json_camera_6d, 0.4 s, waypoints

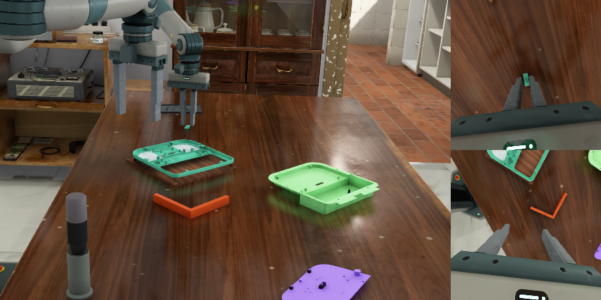R -200 -87 1481, -4 94 33, 88 19 -44, 86. L -125 -95 2147, -4 94 33, -98 -10 17, 19. Base. Camera 654, 4 -94 -33
{"right": {"position": [-0.200, -0.087, 1.481], "rotation": [0.479, -0.275, 0.833, 0.877, 0.193, -0.441], "gripper": 0.086}, "left": {"position": [-0.125, -0.095, 2.147], "rotation": [-0.192, 0.316, -0.929, -0.980, -0.103, 0.168], "gripper": 0.019}, "base": [0.000, 0.000, 0.000]}

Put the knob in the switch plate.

{"right": {"position": [-0.200, -0.087, 1.481], "rotation": [0.480, -0.277, 0.833, 0.877, 0.194, -0.441], "gripper": 0.086}, "left": {"position": [-0.126, -0.082, 2.152], "rotation": [-0.193, 0.316, -0.929, -0.980, -0.102, 0.169], "gripper": 0.019}, "base": [0.000, 0.000, 0.000]}
